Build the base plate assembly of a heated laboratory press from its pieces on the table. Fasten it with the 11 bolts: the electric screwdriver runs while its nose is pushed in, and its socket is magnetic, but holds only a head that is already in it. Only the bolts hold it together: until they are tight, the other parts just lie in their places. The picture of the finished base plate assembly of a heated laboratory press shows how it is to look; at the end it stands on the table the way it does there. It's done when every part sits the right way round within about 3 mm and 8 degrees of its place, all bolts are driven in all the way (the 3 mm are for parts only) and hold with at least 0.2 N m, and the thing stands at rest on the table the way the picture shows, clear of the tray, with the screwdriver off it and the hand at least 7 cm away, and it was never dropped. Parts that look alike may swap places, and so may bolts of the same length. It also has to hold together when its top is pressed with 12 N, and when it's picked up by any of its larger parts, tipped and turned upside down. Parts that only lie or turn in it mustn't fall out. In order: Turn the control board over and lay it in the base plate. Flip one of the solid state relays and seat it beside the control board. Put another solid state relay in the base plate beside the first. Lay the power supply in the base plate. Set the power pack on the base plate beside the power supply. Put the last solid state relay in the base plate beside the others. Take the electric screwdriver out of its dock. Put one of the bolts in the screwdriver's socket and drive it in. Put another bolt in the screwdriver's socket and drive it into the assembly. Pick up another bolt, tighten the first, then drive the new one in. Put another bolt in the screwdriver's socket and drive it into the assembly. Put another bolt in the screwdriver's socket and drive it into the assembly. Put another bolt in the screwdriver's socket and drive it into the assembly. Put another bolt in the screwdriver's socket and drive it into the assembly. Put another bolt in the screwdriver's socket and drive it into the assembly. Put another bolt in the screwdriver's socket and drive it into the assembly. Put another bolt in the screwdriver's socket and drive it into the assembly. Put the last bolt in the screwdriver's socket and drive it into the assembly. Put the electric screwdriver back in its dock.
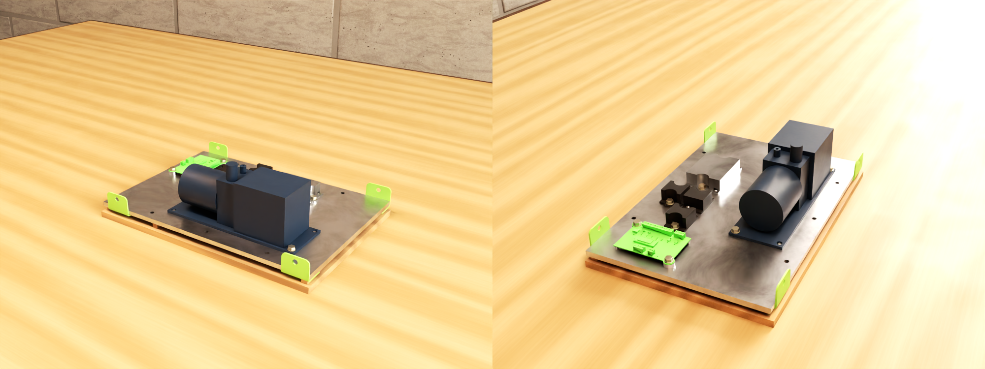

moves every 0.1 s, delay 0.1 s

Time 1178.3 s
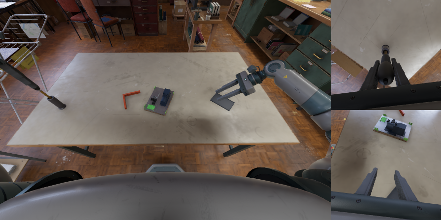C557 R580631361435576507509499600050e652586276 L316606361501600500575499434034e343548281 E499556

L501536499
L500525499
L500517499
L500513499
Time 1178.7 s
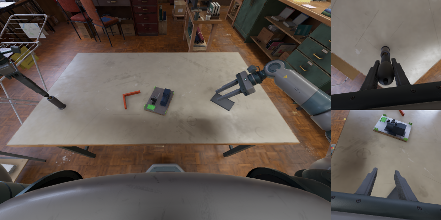C557 R580631361435576507509499600050e653586276 L316620360501600500575499434034e343554280 E499556

L501512499
L501511499
hold
hold
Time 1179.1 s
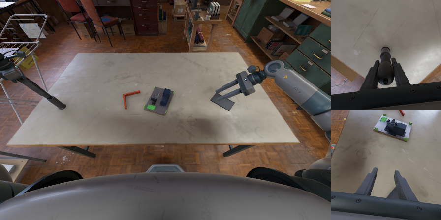C557 R580631361435576507509499600050e652586276 L315625361501600500575499434034e343556280 E499556

hold
hold
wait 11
L500500497499500501526
hold
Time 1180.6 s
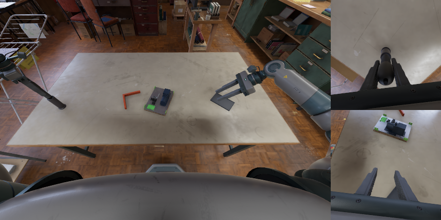C557 R575629359435576507509499600050e648584274 L311623357501600501576500435034e339553276 E499556

hold
hold
hold
hold
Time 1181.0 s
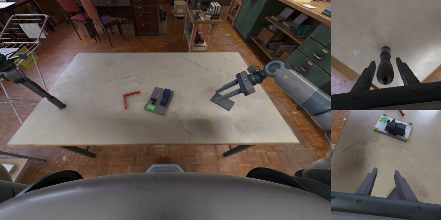C557 R580631361435576507509499600050e652586276 L315626360500600500575500434060e343556280 E499556

hold
L501493500
L500486500
L500472500
L500459499
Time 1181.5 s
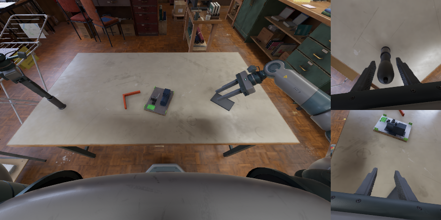C557 R580631361435576507509499600050e652586276 L315625361500600500575500434060e343555280 E499556

L501447499
L501441499
L501442499
L500448500
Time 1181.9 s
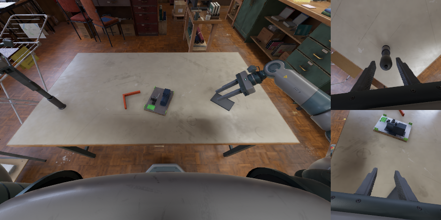C557 R580631361435576507509499600050e652586276 L315609361500600500575500434060e343550280 E499556

L499459499
L500470499
L500482499
hold
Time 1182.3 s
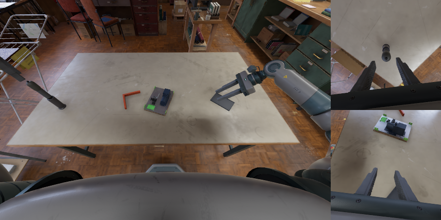C557 R575629359435576507509499600050e648584274 L310592357500600500576500435060e340542279 E499556

hold
hold
hold
hold
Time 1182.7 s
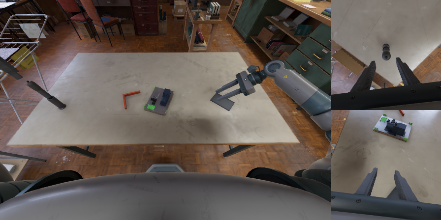C557 R575629359435576507509499600050e648584274 L310590357500600500576500435060e340541280 E499556

hold
hold
hold
hold
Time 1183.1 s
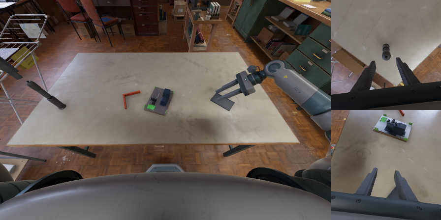C557 R575629359435576507509499600050e648584274 L310590357500600500576500435060e340541280 E499556

hold
hold
hold
hold
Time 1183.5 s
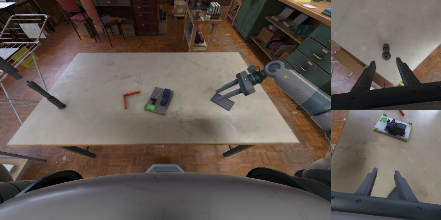C557 R575629359435576507509499600050e648584274 L310590357500600500576500435060e340541280 E499556

done
